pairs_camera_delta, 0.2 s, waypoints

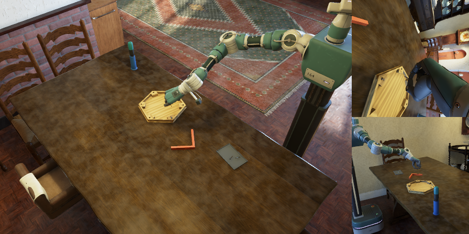R -35 -77 1590, -24 26 94, -85 41 -33, 0, tips 18 41 106, 19 53 107, 7 45 63, -10 43 56, -22 42 51. Base. Camera 2011, -2 -69 -72

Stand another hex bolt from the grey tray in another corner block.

position x=-3 y=-8 z=+9 rotation rx=+2.6 ry=+2.4 rz=+4.6 thumb thumb_x=+1 thumb_y=+5 thumb_z=-2 index index_x=+1 index_y=-4 index_z=-2 middle middle_x=+0 middle_y=+0 middle_z=+0 ring ring_x=+0 ring_y=-1 ring_z=+1 little little_x=+0 little_y=+0 little_z=+0 | base forward=+0 left=+0 turn_left=+0.0
